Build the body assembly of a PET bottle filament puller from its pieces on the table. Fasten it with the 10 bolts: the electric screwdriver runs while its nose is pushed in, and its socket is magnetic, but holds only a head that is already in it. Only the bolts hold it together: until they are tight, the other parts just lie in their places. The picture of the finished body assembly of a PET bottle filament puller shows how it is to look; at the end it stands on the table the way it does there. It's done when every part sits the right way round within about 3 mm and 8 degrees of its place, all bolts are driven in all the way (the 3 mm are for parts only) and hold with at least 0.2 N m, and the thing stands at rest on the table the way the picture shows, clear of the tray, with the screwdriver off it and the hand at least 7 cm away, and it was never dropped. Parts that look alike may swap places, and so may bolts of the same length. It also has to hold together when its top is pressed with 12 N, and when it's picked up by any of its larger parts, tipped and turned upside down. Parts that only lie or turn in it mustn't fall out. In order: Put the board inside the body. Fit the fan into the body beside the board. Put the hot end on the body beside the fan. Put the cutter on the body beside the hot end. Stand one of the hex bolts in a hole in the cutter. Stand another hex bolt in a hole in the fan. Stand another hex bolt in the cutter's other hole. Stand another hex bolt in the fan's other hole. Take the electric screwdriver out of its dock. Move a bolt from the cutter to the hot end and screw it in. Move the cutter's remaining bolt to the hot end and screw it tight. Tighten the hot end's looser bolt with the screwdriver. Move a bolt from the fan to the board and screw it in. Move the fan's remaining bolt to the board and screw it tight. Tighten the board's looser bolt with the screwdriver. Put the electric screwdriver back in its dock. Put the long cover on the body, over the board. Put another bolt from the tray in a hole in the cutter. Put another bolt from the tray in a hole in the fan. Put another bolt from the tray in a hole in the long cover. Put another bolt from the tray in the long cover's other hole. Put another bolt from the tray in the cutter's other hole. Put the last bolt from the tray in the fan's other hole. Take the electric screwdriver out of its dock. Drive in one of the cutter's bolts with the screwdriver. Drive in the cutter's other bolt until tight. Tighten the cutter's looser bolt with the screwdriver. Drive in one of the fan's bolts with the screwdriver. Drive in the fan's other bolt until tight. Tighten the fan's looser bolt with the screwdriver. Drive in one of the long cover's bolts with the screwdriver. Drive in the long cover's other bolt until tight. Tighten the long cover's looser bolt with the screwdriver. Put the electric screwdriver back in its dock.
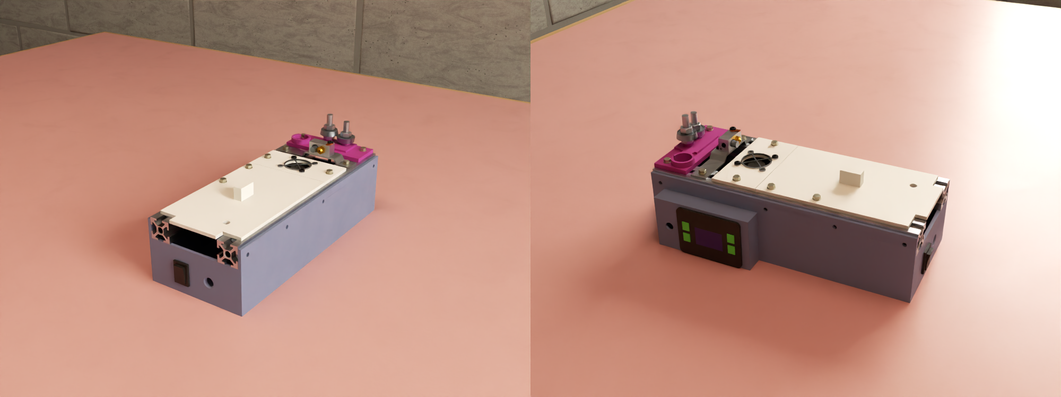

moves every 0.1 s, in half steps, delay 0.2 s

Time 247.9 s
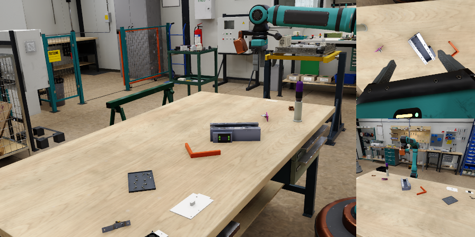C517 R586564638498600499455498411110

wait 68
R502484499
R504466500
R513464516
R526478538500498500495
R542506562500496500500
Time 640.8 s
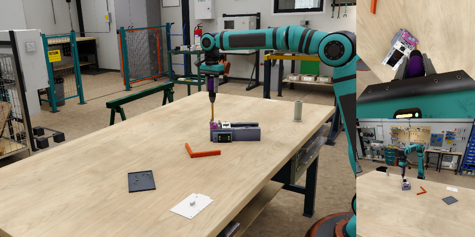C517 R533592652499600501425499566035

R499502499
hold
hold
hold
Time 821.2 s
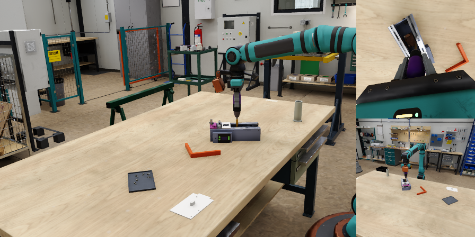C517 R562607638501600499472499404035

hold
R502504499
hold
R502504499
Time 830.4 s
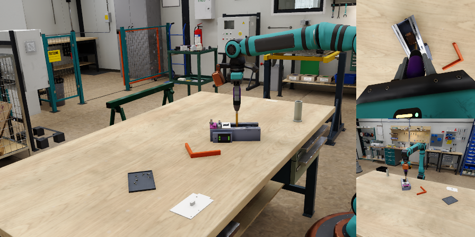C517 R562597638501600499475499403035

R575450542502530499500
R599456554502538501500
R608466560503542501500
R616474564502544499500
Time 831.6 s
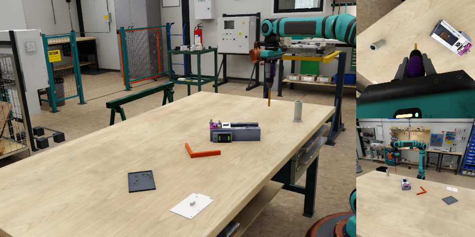C517 R609580666500600499421499438035

R611476567503546499500
R611476569501546498500
R612478568501546498500
R616486568501544498500
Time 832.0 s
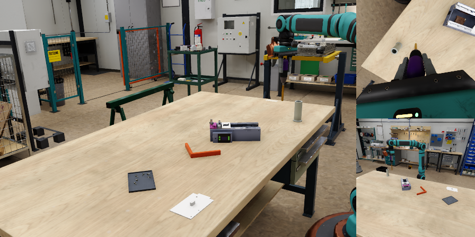C517 R629576678499600500408499462035

R607496560502540499500
R586514548502532498500
R558536531502522500500
R529562515
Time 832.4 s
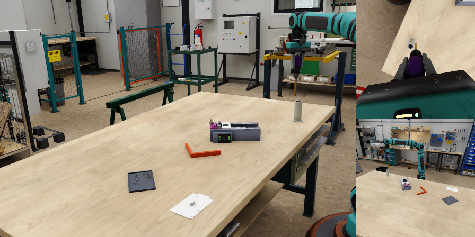C517 R648575690499600500401499487035

R510582505
R500596500
R500594500
R502580500
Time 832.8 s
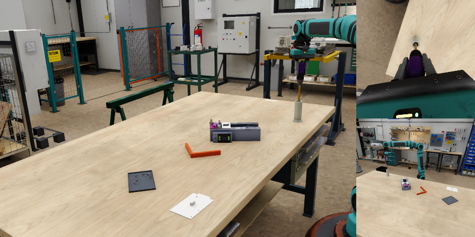C517 R653586694499600500400499494035

R502556498
R502528498
hold
hold
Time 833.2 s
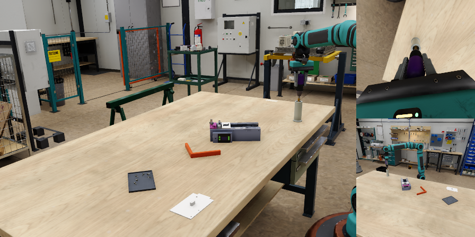C517 R653600694499600500400499494035

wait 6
R500502496
R500512496500500498500
R500520496
R500522498
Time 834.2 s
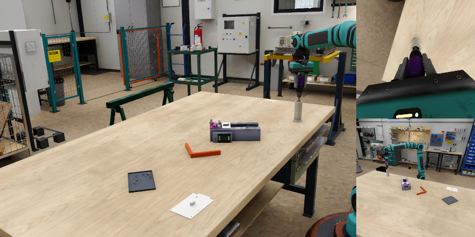C517 R653601694499600500400499494035

R502522498
R502520498
R502518498
R500516498
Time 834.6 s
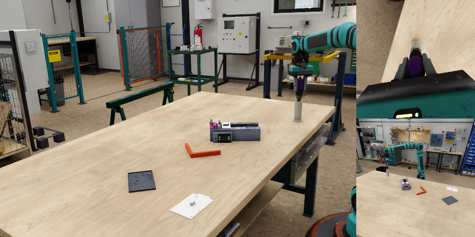C517 R653606694500600500400500494035

R500512498
hold
hold
hold
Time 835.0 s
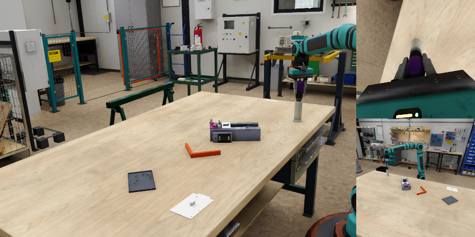C517 R653609694500600501400500494035

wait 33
R502500496498500500527
hold
hold
hold
R500490496
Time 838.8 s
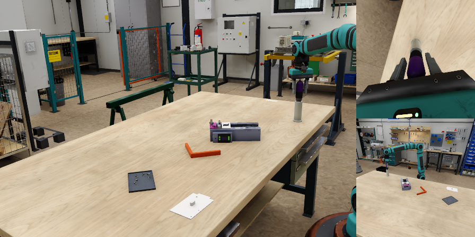C517 R653610694500600500400500494061

R500466496
R500436496
R502404500
R502390500
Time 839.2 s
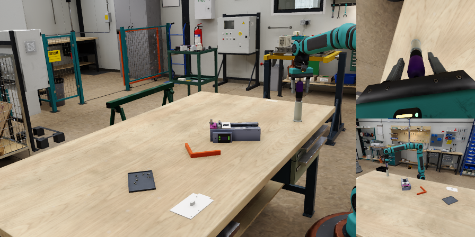C517 R653607694500600500400500494062

R498398496
R487422483500496500503
R468452458500486500500
R448478431500476500495
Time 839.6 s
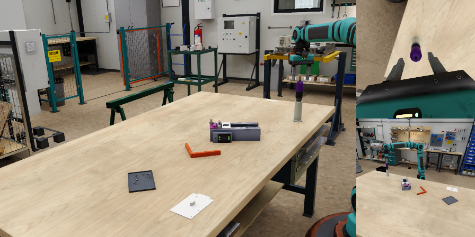C517 R653590694500600500400500494062

R434500406500468500500
R425514394500464500500
R422522389500462500500
R421524389500462500497
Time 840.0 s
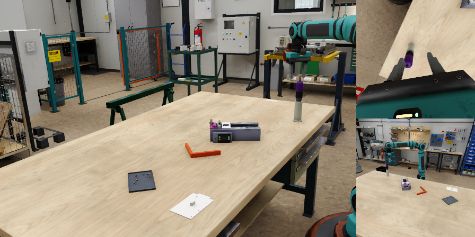C517 R643587682500600500402500480058

R422526389499464502507
R420528391499464502500
R420528390497464501500
R419526392497462501496
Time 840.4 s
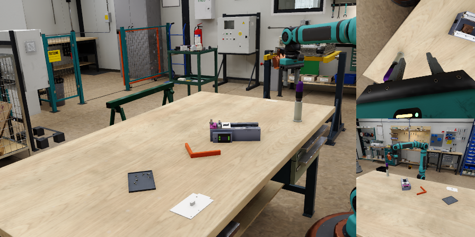C517 R630591663501600501409501458055

R419526391499462502500
R420524387499462502500
R420524388499462502500
R422522390499462502497
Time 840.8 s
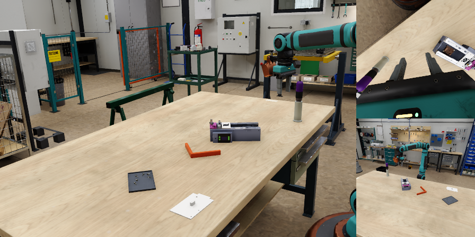C517 R616596645501600500421501439051

R420522392499464501507
R419522391497464503500
R418524391497464503500
R419526391497462502496
